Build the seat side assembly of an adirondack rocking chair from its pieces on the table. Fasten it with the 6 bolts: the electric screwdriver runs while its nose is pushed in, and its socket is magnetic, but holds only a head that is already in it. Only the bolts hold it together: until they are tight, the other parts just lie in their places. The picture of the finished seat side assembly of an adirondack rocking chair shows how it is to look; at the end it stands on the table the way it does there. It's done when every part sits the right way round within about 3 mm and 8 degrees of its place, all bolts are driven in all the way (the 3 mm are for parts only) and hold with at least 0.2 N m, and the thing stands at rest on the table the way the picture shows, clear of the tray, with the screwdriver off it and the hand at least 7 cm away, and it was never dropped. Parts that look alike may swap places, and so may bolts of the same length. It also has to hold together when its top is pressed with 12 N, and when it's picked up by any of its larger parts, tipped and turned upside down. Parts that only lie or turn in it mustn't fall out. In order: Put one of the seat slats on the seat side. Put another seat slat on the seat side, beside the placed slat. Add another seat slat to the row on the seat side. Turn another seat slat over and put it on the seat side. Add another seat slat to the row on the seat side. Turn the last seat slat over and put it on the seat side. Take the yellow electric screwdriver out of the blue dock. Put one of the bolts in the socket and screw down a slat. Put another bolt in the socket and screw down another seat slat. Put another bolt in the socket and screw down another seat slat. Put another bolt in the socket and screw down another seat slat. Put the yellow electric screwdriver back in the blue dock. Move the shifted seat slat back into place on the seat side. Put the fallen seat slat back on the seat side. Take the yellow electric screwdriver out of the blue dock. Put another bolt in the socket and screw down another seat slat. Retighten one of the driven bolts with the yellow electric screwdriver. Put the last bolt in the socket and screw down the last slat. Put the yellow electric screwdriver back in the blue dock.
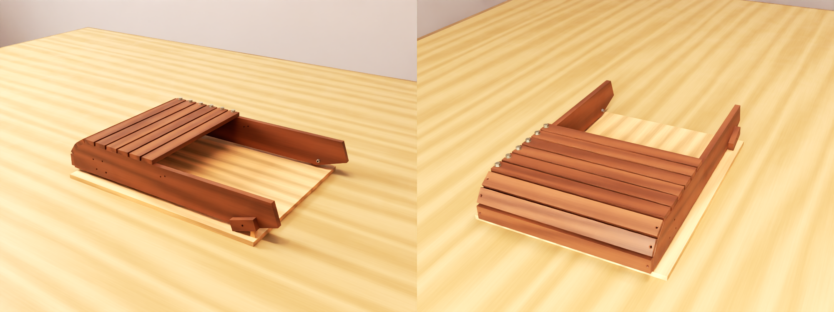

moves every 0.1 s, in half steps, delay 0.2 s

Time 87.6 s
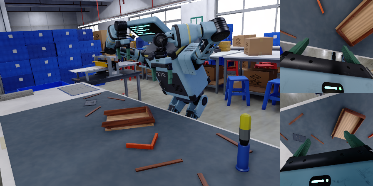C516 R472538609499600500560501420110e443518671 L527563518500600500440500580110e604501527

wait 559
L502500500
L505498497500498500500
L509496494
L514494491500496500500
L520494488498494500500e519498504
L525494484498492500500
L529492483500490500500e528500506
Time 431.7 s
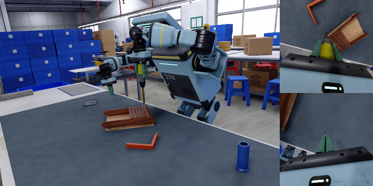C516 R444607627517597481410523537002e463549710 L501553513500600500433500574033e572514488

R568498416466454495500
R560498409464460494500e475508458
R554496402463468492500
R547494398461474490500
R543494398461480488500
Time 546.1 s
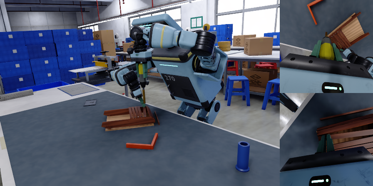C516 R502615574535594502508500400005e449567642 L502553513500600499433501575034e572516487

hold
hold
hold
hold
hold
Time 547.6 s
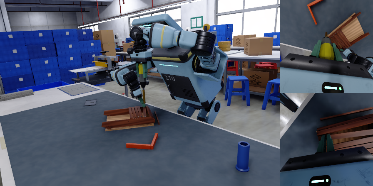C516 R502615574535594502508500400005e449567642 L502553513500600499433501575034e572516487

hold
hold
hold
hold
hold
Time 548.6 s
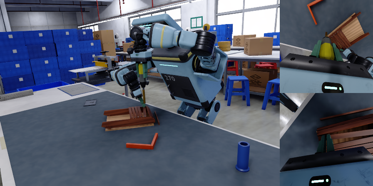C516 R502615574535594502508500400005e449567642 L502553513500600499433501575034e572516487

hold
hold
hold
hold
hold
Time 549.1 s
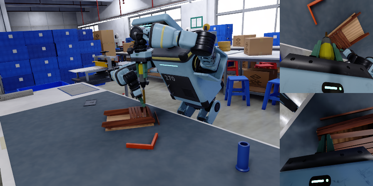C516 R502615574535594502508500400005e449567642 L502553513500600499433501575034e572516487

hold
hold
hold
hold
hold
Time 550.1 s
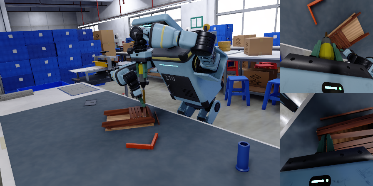C516 R502615574535594502508500400005e449567642 L502553513500600499433501575034e572516487

hold
hold
hold
hold
hold
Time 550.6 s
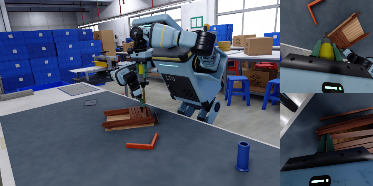C516 R502615574535594502508500400005e449567642 L502553513500600499433501575034e572516487

hold
hold
hold
hold
hold
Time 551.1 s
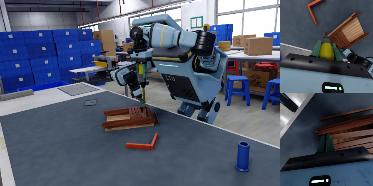C516 R502615574535594502508500400005e449567642 L502553513500600499433501575034e572516487

hold
hold
hold
hold
hold
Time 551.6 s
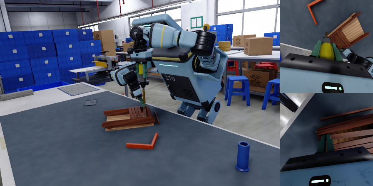C516 R502615574535594502508500400005e449567642 L502553513500600499433501575034e572516487

hold
hold
hold
hold
hold
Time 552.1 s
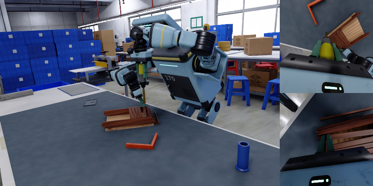C516 R502615574535594502508500400005e449567642 L502553513500600499433501575034e572516487

hold
hold
hold
hold
hold
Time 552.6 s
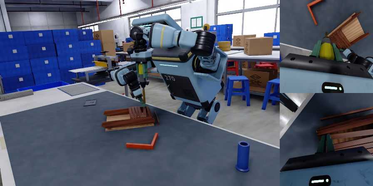C516 R502615574535594502508500400005e449567642 L502553513500600499433501575034e572516487

hold
hold
hold
hold
hold
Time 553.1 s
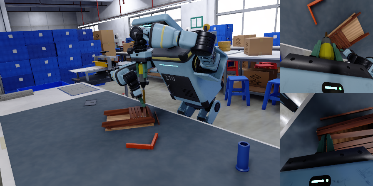C516 R502615574535594502508500400005e449567642 L502553513500600499433501575034e572516487

hold
hold
hold
hold
hold
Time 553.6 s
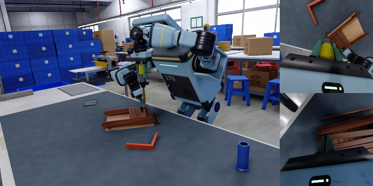C516 R502615574535594502508500400005e449567642 L502553513500600499433501575034e572516487

hold
hold
hold
hold
hold
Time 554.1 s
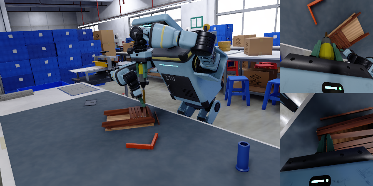C516 R502615574535594502508500400005e449567642 L502553513500600499433501575034e572516487

hold
hold
hold
hold
hold
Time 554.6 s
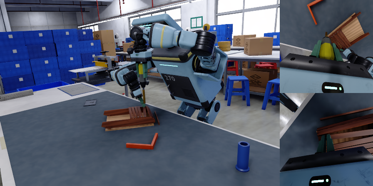C516 R502615574535594502508500400005e449567642 L502553513500600499433501575034e572516487

hold
hold
hold
hold
hold
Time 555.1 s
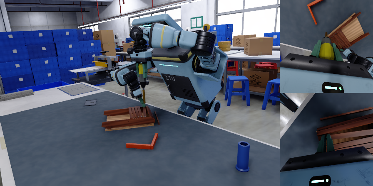C516 R502615574535594502508500400005e449567642 L502553513500600499433501575034e572516487

hold
hold
hold
hold
hold
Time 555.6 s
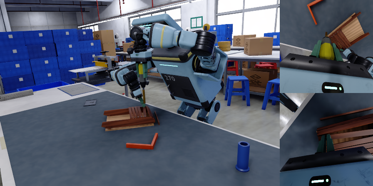C516 R502615574535594502508500400005e449567642 L502553513500600499433501575034e572516487

hold
hold
hold
hold
hold
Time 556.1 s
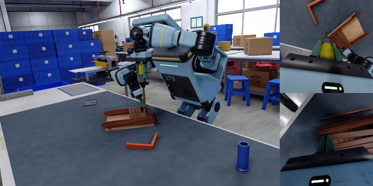C516 R502615574535594502508500400005e449567642 L502553513500600499433501575034e572516487

hold
hold
hold
hold
hold
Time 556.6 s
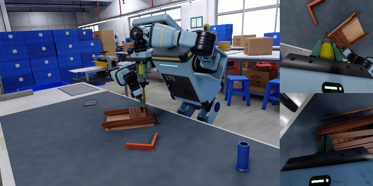C516 R502615574535594502508500400005e449567642 L502553513500600499433501575034e572516487

hold
hold
hold
hold
hold
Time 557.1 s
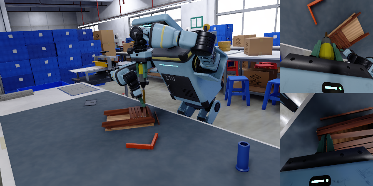C516 R502615574535594502508500400005e449567642 L502553513500600499433501575034e572516487

hold
hold
hold
hold
hold
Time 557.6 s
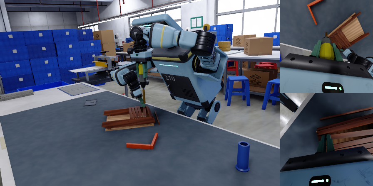C516 R502615574535594502508500400005e449567642 L502553513500600499433501575034e572516487

hold
hold
hold
hold
hold
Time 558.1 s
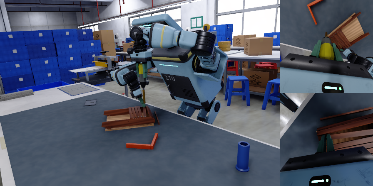C516 R502615574535594502508500400005e449567642 L502553513500600499433501575034e572516487

hold
hold
hold
R493514504 L501498496
R493506504 L509498486
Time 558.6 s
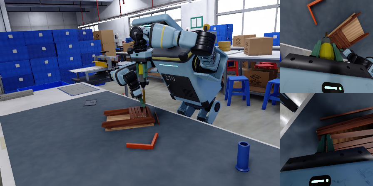C516 R502615574535594502508500400005e449567642 L502553513500600499433501575034e572516487

R494498501 L522498471
R501486494500502500500 L540500450
R512478479501504496500 L557504432
R523486462502508489500 L565506422e574516472
R527498455501508485500 L567506422
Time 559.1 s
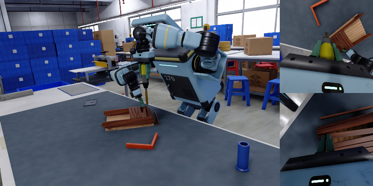C516 R501613573535594502506500400005e449567640 L508554505500600499433501575034e582519482

R521502465499508488500 L567504424
R514502479 L570504425
R506500490500502498500 L573500429e572518491
L573498429
L575500430
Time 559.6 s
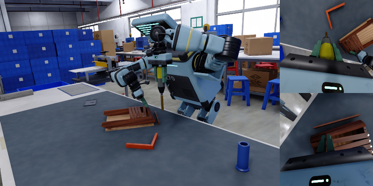C516 R506612565543590501501501400005e452569635 L525555486500600500433500575034e598524478

L577502430500498500500
L576502426e562520501
L574500425
L570500425
L570506425
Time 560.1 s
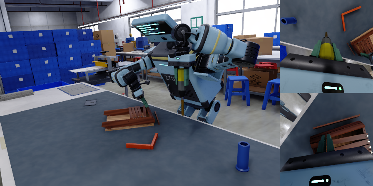C516 R507612564544590501501501400005e452569634 L546556466500600500433500574034e617530477

L572504427
L575506429
L571506429
L568504426
L569502422e509498504
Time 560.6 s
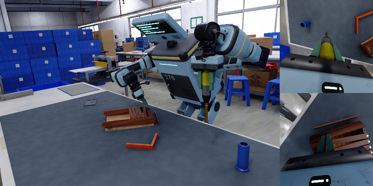C516 R507612564544590501501501400005e452568634 L566558445500600500433500574034e628535478

L567500424
L563500431
L553500441
L536500459
L519498475
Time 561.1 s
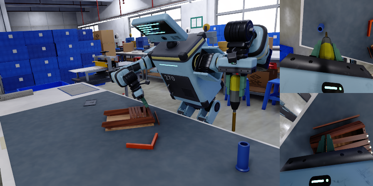C516 R507612564544590501501501400005e452569634 L585559425500600500433500574034e630536479

L506496490
L500496498
hold
hold
hold
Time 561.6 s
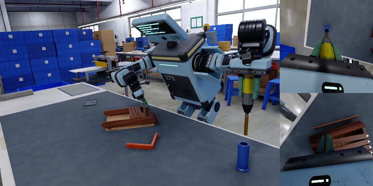C516 R506612564544590501501501400005e452569634 L591559419500600500433500574034e629535479

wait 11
L500508500
L498520500
L498528502
L498530502
L498538500
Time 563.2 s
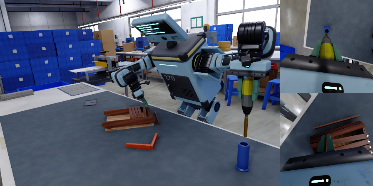C516 R506612564544590501501501400005e452569634 L590562419500600500433500574034e630536479

L498546498
L497556497
L493562497
L496564499e511510504
L498562500
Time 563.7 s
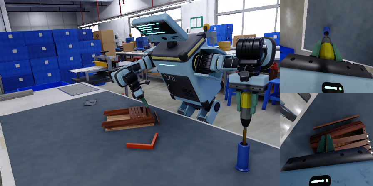C516 R507612564544590501501501400005e452569634 L590574419500600500433500574034e633541479

L500548500
L502534500
L500514500
hold
L500498502
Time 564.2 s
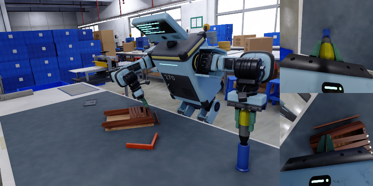C516 R507612564544590501501501400005e452568634 L589589418500600500433500574034e635544480

hold
L500498500
hold
L500500500
L500502500
L500506500
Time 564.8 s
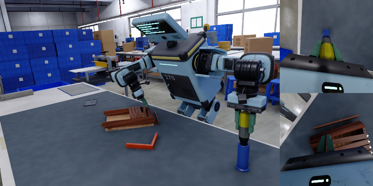C516 R506612564544590501501501400005e452568634 L589590418500600500433500574034e635544480

L500498500
hold
hold
hold
hold
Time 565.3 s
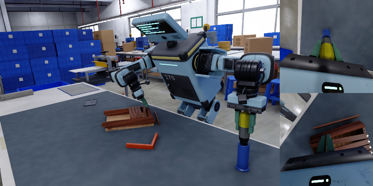C516 R507612564544590501501501400005e452568634 L589591418500600500433500574034e635544480

hold
hold
L500500500500500500525
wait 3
L502500500
L502492500
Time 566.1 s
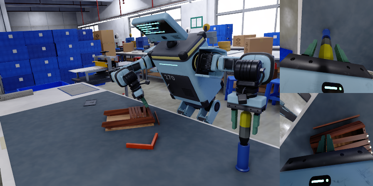C516 R506612564544590501501501400005e452568634 L589590418500600500433500574059e635544480

L502480502
L500460502
L498440500
L498428500
L498424498
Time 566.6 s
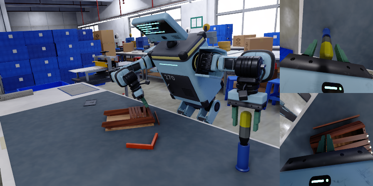C516 R507612564544590501501501400005e452568634 L590586418500600500433500574059e635543480

L500426498
L502432498
L502448500
L500468502
L500486502
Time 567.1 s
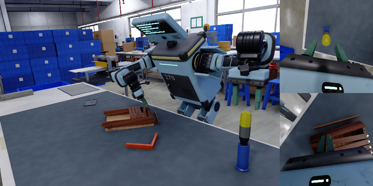C516 R506612564544590501501501400005e452568634 L589566418500600500433500574059e630538478

hold
hold
hold
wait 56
L500500500500500500503
L493502506502498500500
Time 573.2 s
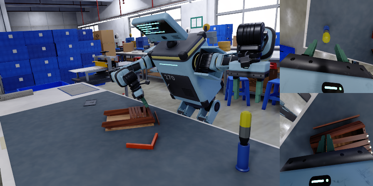C516 R506612564544590501501501400005e452568634 L590562418500600500433500574059e628536478

L483504516502496500492
L466508532502492502500e509500502
L451512547507486503496
L437514561509482502500
L427514567509480502496
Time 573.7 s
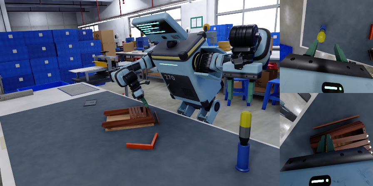C516 R506612564544590501501500400005e452568634 L584563423500600502429499571051e629536478

L423512570509478504500
L424512572509478504497
L424516574511480502500e481496496
L420516575511480502496
L420512573511480502500
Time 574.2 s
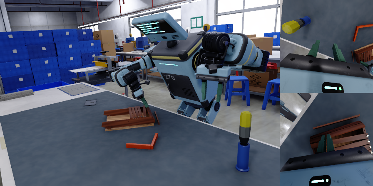C516 R507612564544590501501501400005e452568635 L564567442497600509417492555044e627538478

L419510571511480502497
L417512569511480502500
L415512570510480500496e452488494
L417514571510480500500
L420514575510480500497
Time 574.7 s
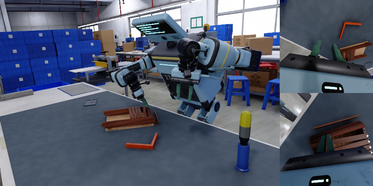C516 R507612564544590501501501400005e452569634 L540571464494598518407487536033e615536475

L420516577510480500500
L420514575510480500496
L422514574512480499500e441494503
L422514574512480499497
L422512574510480498500
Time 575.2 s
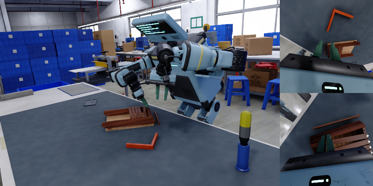C516 R506612564544590501501501400005e452569634 L518575484490596526402486516026e599535475

L422512574510480498496
L424514572512480497500e434498514
L425514570512480497497
L425512570510482498500
L424510572510482498496
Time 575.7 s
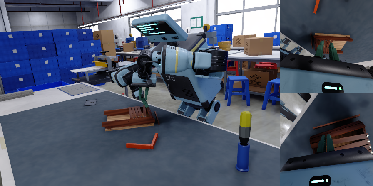C516 R506612564544590501501501400005e452569634 L499579502488594533401488498016e584535477

L422512572512480497500e429502530
L418512573512480497500
L418516573511482495500
L420522573511482495496
L423528568511482495500e431516548
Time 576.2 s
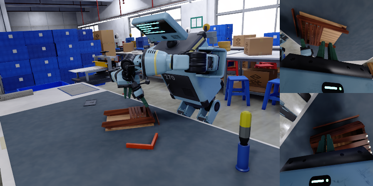C516 R507612564544590501501501400005e452568634 L475582524485590541403494477012e559537488

Re500500500 L427538561510484498500
L441552548508486498500e448532544
L459564536506490499500
L482594520
L491590506
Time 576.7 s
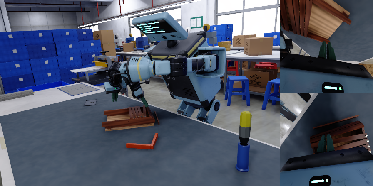C516 R506612564543590501501500400005e452568634 L458592539482587546407500464005e545541499

L498588502
L499580504e497538505
L498570509
L497556513500498500500
L497540513
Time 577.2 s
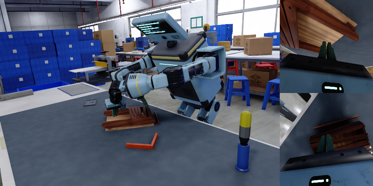C516 R507613564544590501501501400005e452568634 L456616541482587546407500464005e541555503

L500534510
L499520504
hold
L500500500
hold
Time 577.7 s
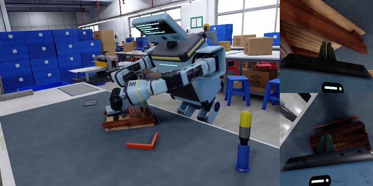C516 R506612564544590501501501400005e452569634 L456625544482587546407501463005e540561505

L500500500
hold
R500502500 L500504500
R500504498 L498508502
R500506498 L498510502
R500508500 L498510500
R500508502 L500510500
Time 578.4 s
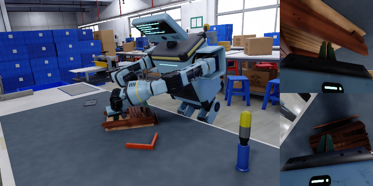C516 R506613564544590501501500400005e452569634 L455627544482587546407501463005e539562506

R500508500 L500510500
R498506500 L500512502
R498506498 L500514502
L500516502
R500504498 L500518502
